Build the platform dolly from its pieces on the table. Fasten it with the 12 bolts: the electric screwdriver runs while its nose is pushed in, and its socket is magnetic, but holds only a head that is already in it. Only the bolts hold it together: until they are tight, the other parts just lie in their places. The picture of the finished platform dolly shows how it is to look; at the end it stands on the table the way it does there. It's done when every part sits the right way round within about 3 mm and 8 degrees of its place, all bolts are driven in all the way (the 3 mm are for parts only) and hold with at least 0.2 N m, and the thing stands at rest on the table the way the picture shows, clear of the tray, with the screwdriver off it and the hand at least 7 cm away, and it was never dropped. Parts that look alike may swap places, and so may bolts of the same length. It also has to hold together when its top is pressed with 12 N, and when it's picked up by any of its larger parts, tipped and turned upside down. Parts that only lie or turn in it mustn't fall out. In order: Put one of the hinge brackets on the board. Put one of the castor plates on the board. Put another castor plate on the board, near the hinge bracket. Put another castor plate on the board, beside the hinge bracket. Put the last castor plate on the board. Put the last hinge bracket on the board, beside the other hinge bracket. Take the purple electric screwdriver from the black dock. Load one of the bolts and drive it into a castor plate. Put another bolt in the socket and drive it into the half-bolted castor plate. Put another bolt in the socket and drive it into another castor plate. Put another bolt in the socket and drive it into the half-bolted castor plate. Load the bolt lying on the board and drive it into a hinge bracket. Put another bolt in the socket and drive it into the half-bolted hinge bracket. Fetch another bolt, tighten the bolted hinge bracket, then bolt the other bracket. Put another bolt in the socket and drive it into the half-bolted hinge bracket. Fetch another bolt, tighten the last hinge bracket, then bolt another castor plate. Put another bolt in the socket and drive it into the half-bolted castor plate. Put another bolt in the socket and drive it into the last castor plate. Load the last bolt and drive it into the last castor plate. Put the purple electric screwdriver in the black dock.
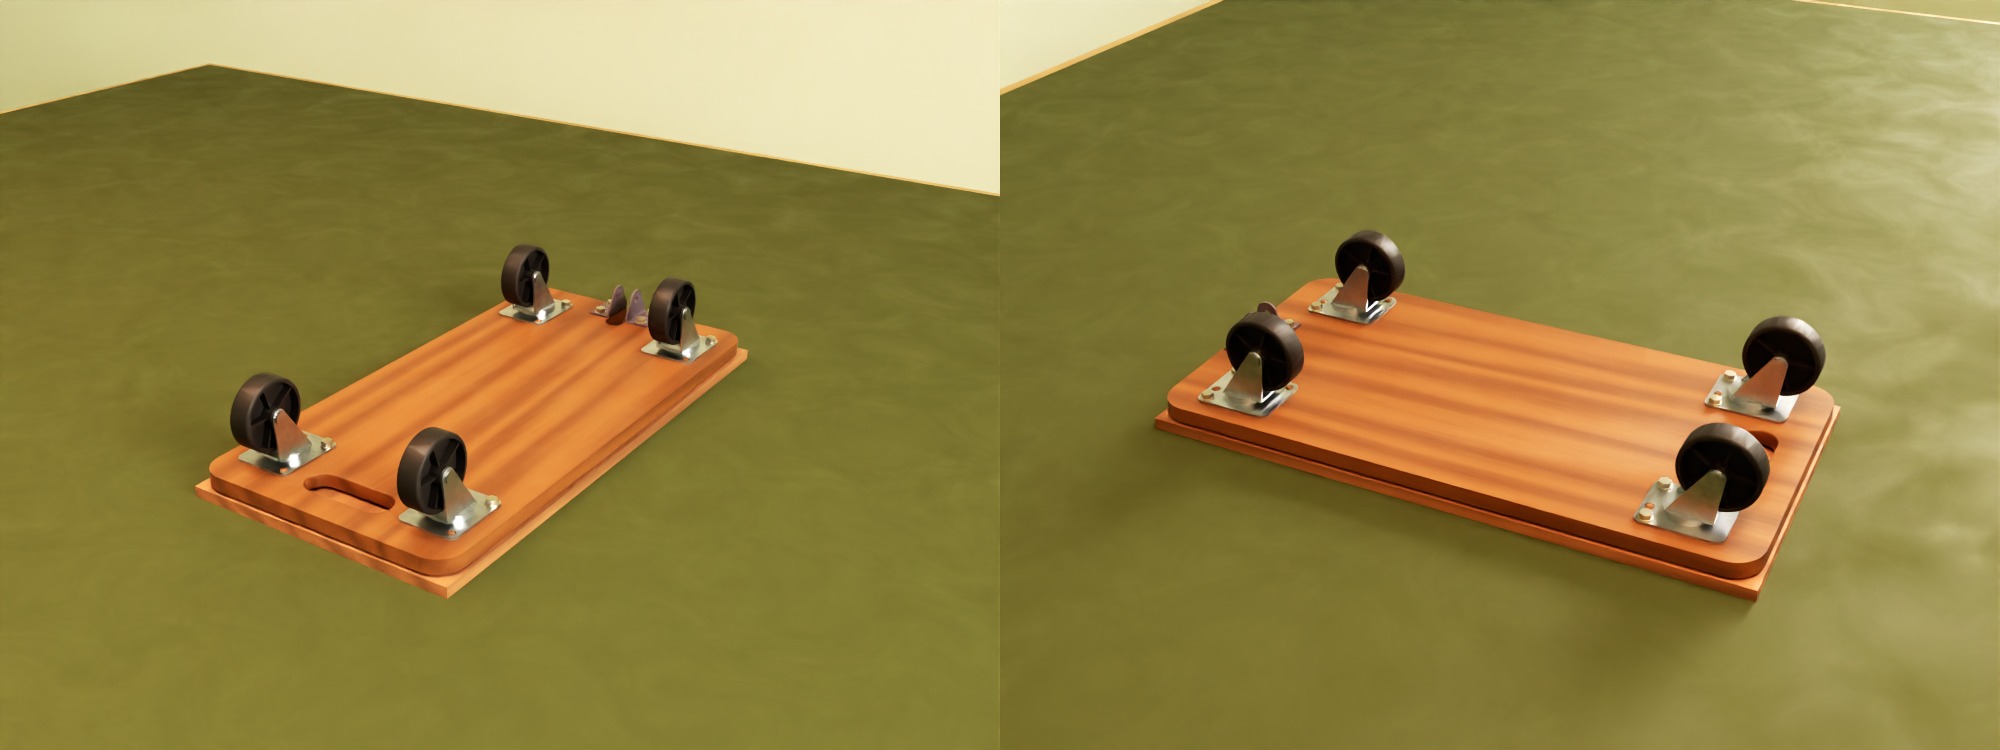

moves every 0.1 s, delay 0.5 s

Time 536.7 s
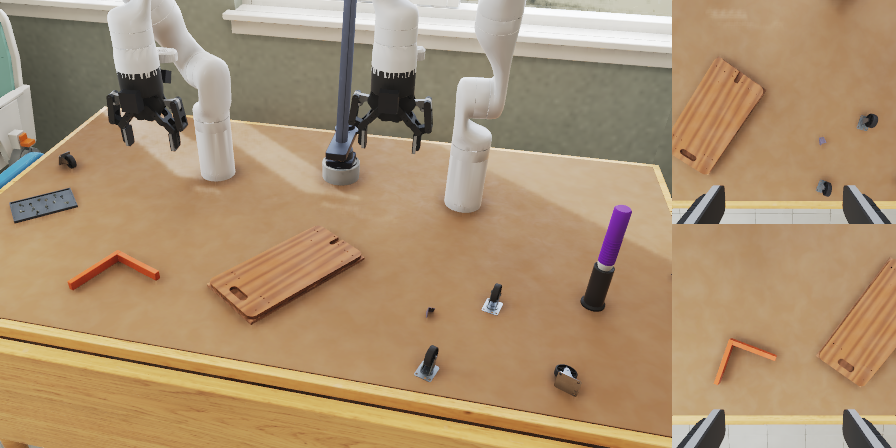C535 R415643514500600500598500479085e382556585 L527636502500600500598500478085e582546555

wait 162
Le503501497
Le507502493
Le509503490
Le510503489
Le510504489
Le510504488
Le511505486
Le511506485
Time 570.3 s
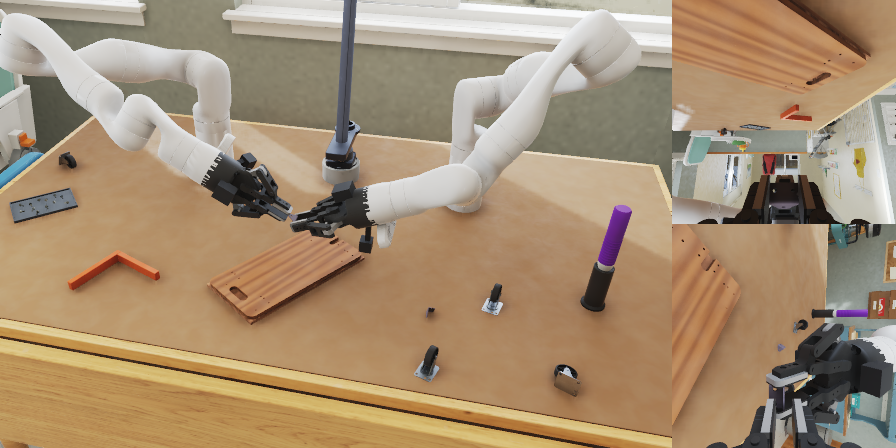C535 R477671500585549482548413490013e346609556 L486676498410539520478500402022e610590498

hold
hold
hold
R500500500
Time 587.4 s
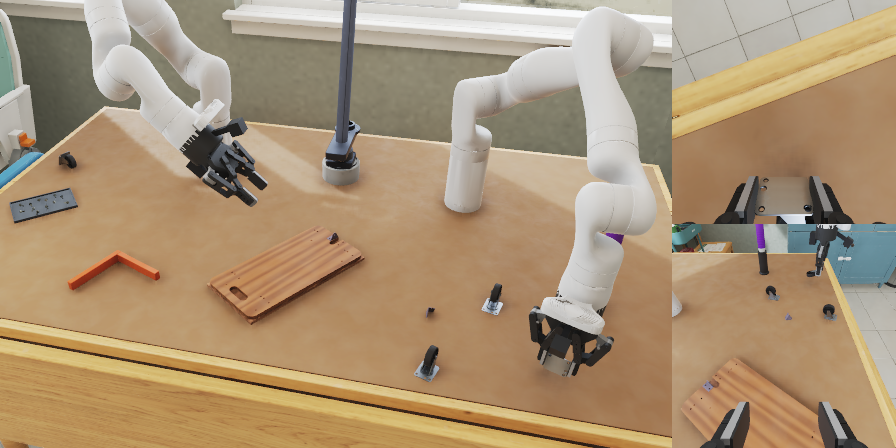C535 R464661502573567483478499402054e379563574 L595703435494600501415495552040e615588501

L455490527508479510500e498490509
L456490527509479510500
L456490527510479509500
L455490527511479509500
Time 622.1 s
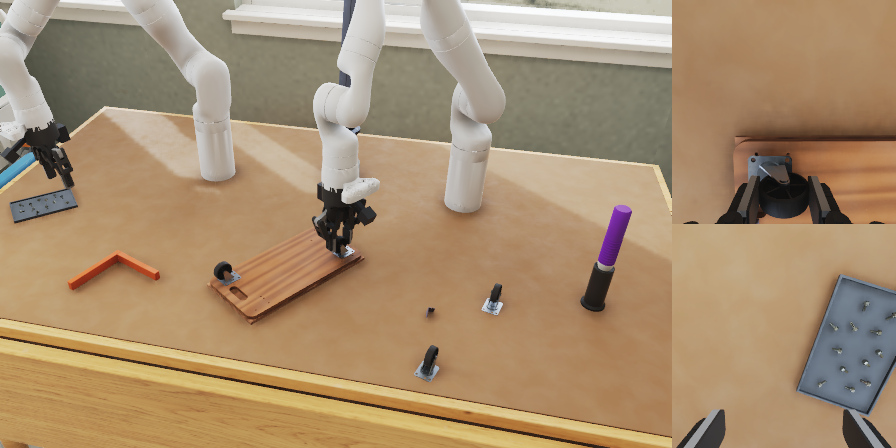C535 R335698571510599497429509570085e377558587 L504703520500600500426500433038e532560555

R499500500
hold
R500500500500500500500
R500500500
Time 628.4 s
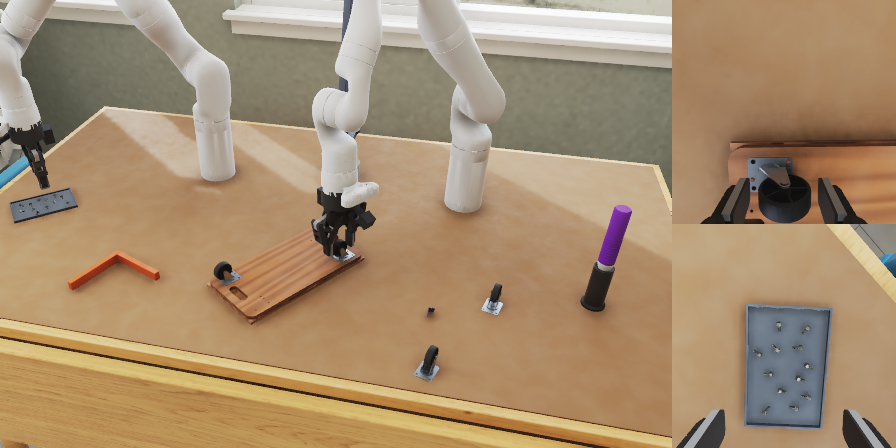C535 R322700578499600500446500584085e373561584 L504706519501600498425499434054e530561555

L500489500
L502487499
L505483498500499500500
L513481495500498500500
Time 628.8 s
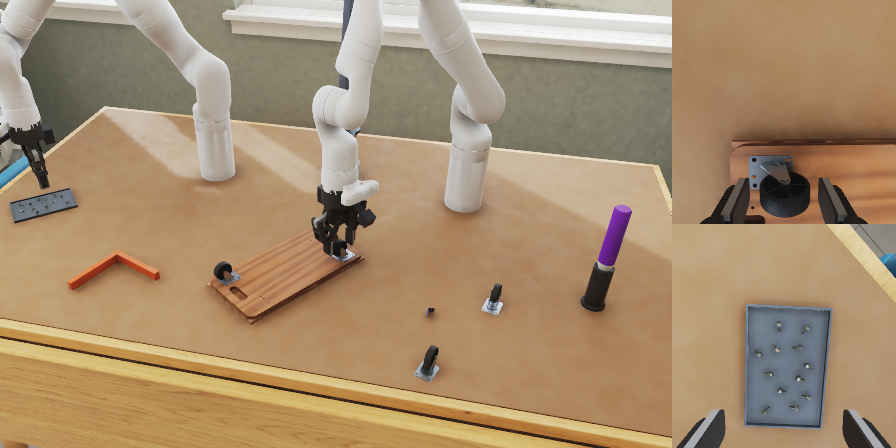C535 R322700578499600500446500584085e373561584 L505705519501600498425499433054e531560556

L522484491501497500500
L533491487501496500500
L541496483500495500500
L546500482500494500500
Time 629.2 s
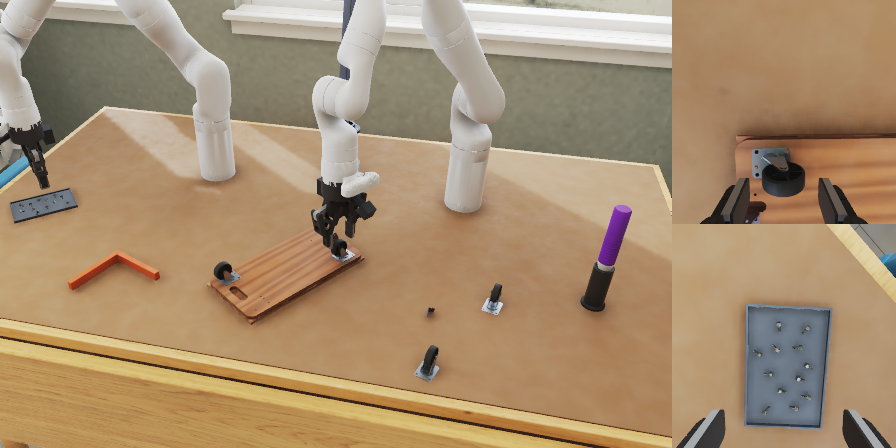C535 R322700578499600500446500584085e373561584 L505700519501600498425499433054e534558558

L547501481500494500500
L547501481500494500500
L548501480501494500500
L548501480500494500500
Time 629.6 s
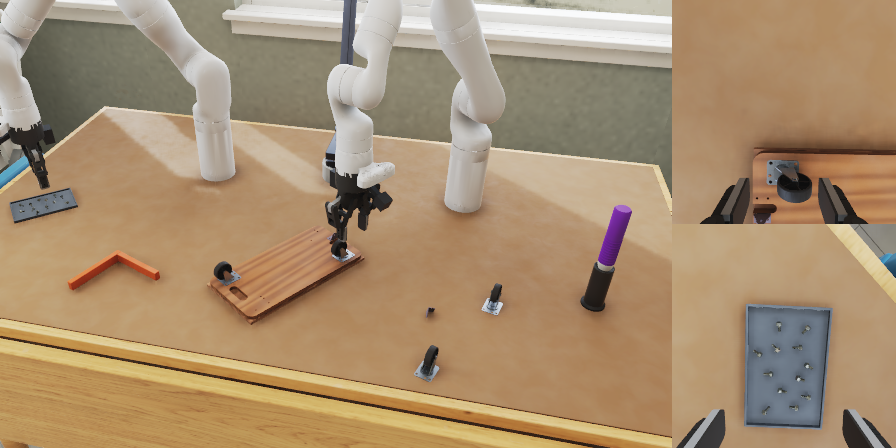C535 R322700578499600500446500584085e373561584 L513693516500600498428499430054e542554558

L548501481500494500500
L547502481500494500500
L548502481500494500500
L548502481500494499500
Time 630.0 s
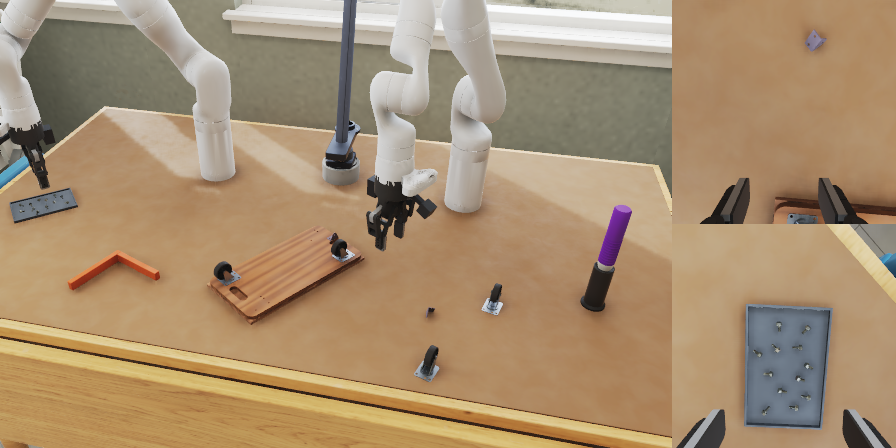C535 R322700578499600500446500584085e373561584 L533693508500600498434499425054e550552553

L548501480500494499500
L544501482500494500500
L540502484500495500500
L531502487500496500500
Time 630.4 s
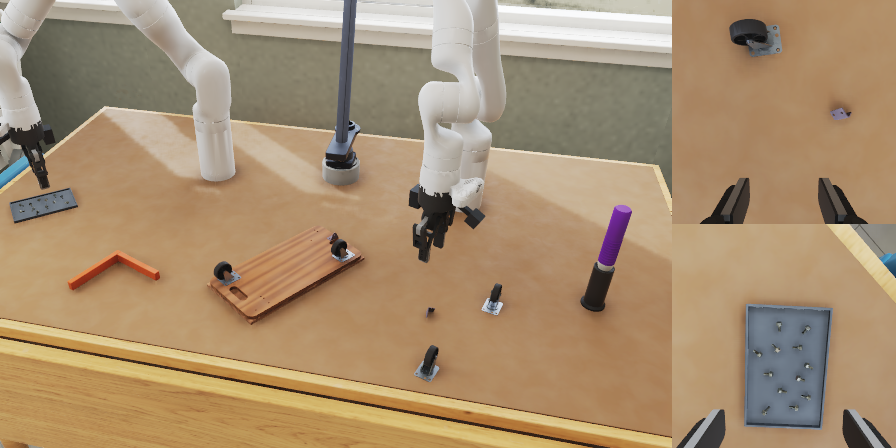C535 R322700578499600500446500584085e373561584 L554694499500600499441499419054e558551547

L522501492
L511500495500499500500
L504500498
hold
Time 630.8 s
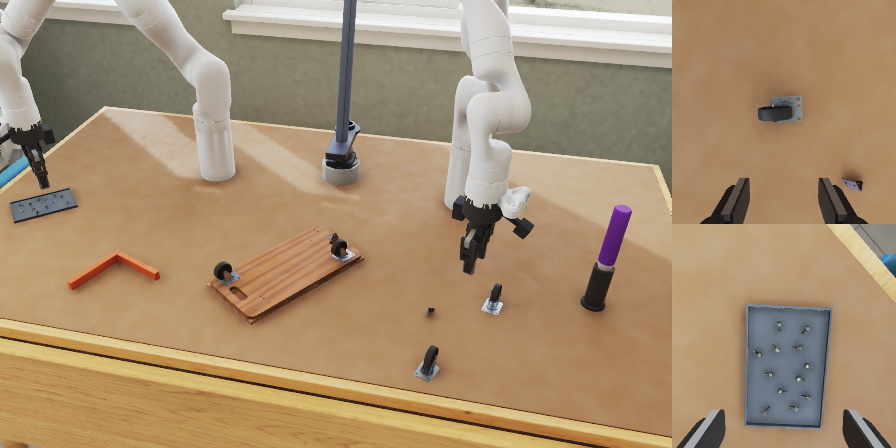C535 R322700578499600500446500584085e373561584 L574694491500600499449500414054e565553539

hold
hold
hold
hold
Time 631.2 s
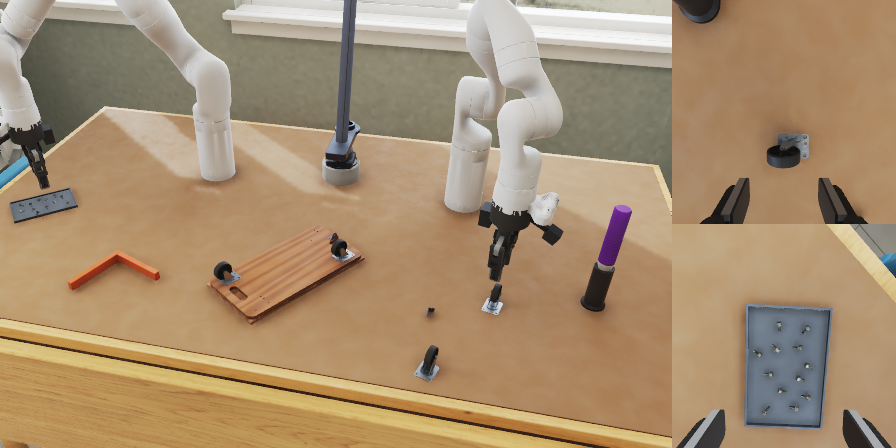C535 R322700578499600500446500584085e373561584 L584695487500600499452500412054e570554535

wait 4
L500503500
L500506500
L501512501
L501517500
L501521501
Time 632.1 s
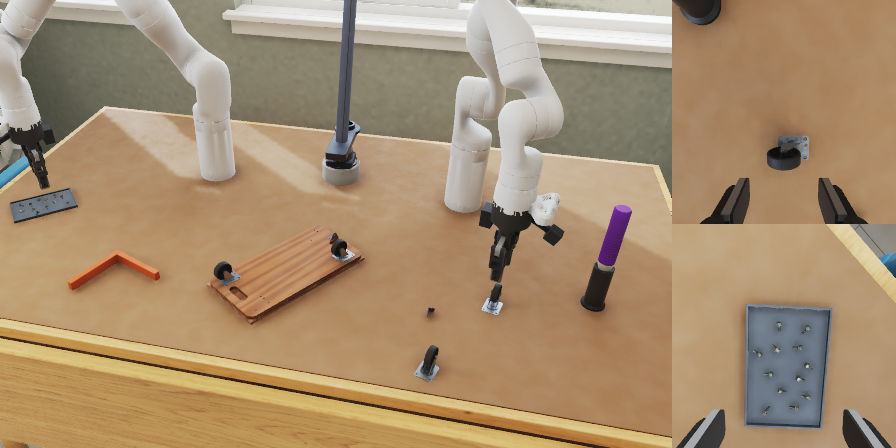C535 R322700578499600500446500584085e373561584 L584695487500600500452500412054e569554535

L501521499
L500519500
L500515500
L500509500
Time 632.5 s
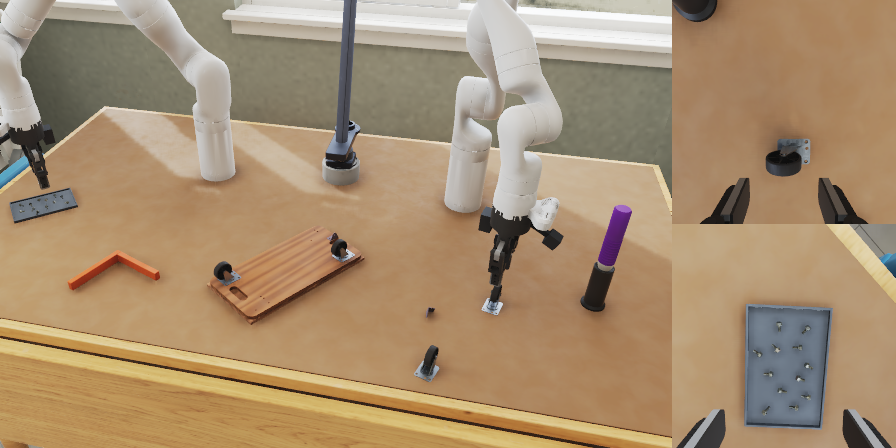C535 R322700578499600500446500584085e373561584 L584699487500600500452500412054e570555533

L500506500
hold
hold
hold
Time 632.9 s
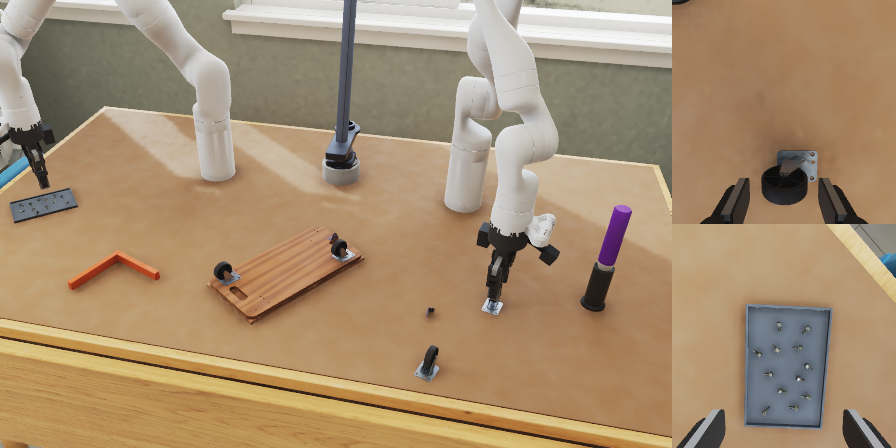C535 R322700578499600500446500584085e373561584 L584707487500600500452500412054e570560525

L500500500500500500471
hold
hold
hold
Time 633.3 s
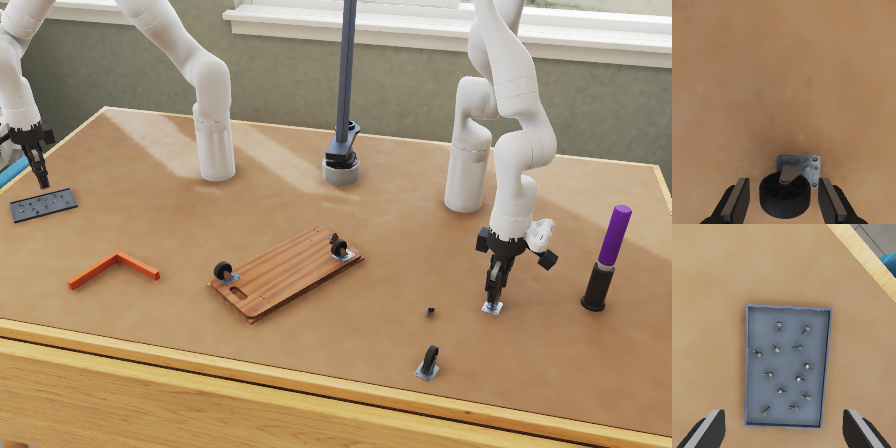C535 R322700578499600500446500584085e373561584 L584709487500600500452500412054e570561523

hold
hold
hold
hold
hold
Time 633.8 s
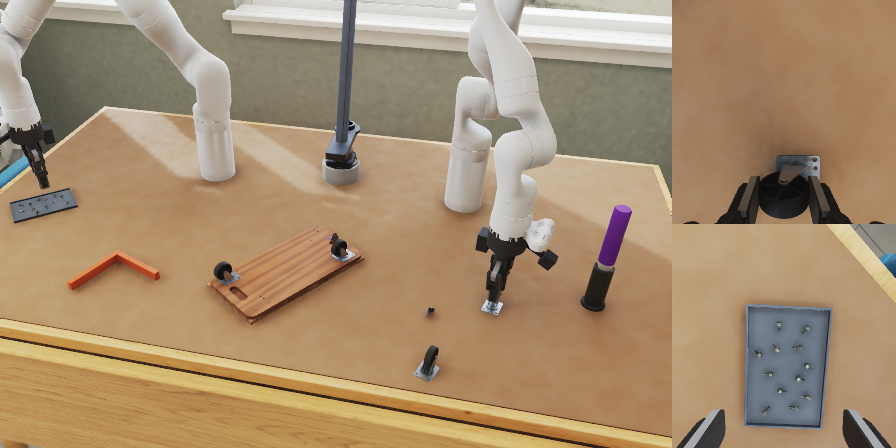C535 R322700578499600500446500584085e373561584 L584709487500600499452500412038e570561523

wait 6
L500497500
L500492500
L500483499
L499475499
L497471501500503500500
L494472504500507499500
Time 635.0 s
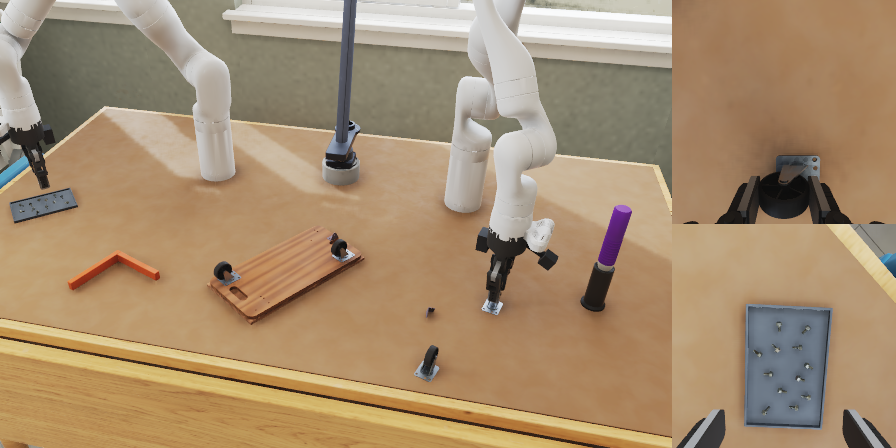C535 R322700578499600500446500584085e373561584 L584709487500600500452500412038e570561523

L488476507500513499500
L482482509501518500500
L478487511501522500500
L476489512500524500500
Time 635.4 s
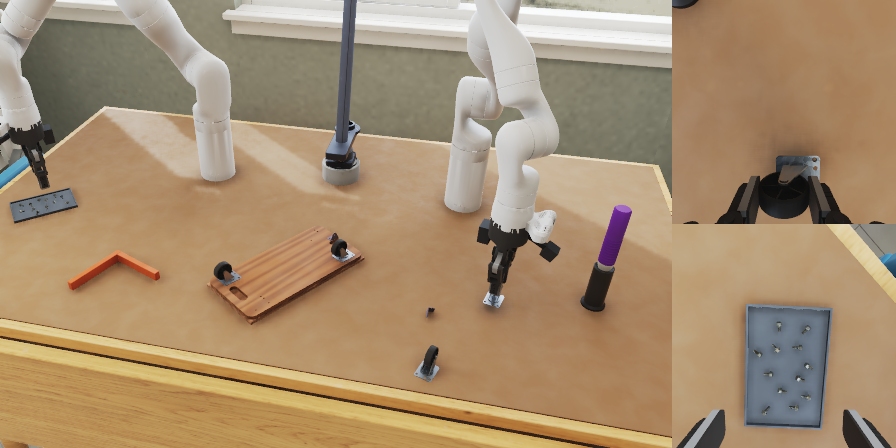C535 R322700578499600500446500584085e373561584 L584703487500600499452499412038e570558528

L476491513500525500500
L475492513500525500500
L475493512500525500500
L476493512500525500500
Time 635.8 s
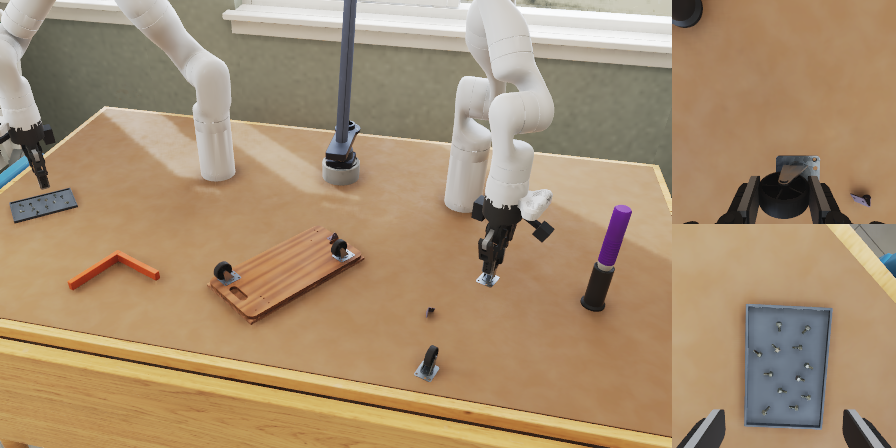C535 R322700578499600500446500584085e373561584 L579692490500600499437500422038e569552539

L476494513501525500500
L475495513501525501500
L476495513500525501500
L476495513500525500500
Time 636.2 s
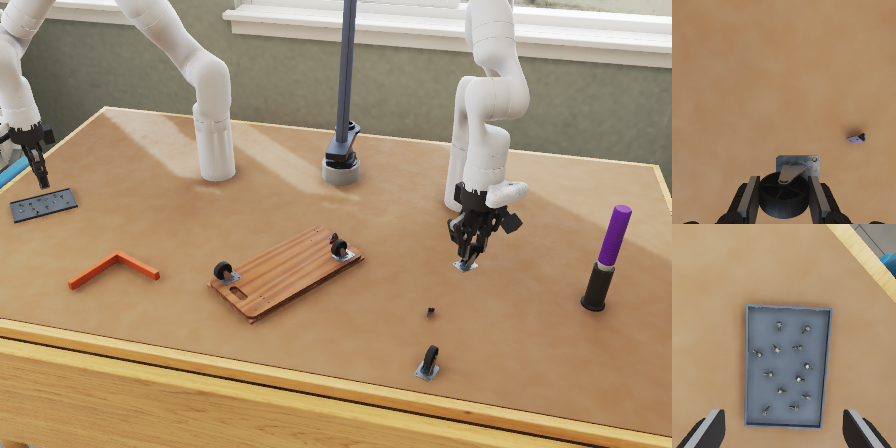C535 R322700578499600500446500584085e373561584 L569688495500600499413500450038e569549547

L475496514500525500500
L475498514500525500500
L476498513500525500500
L476498513500525500500
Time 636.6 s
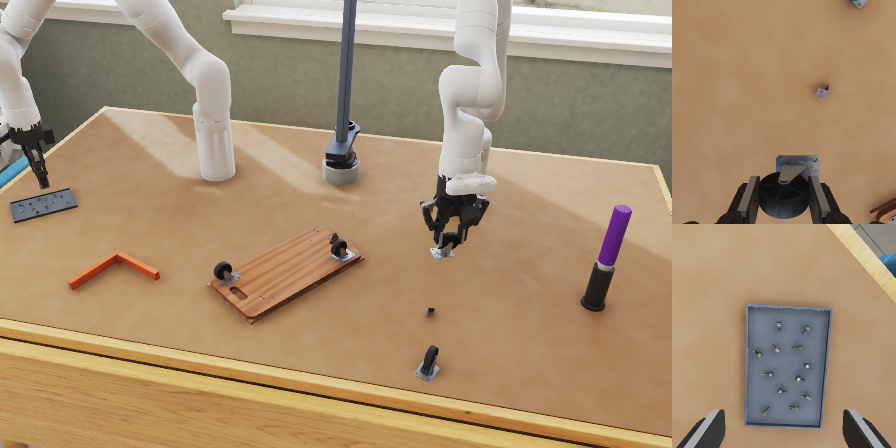C535 R322700578499600500446500584085e373561584 L558686500500600500401500485038e570548551

L475497512500525501500
L475498513501524501500
L475499513501525500500
L475500513500525500500
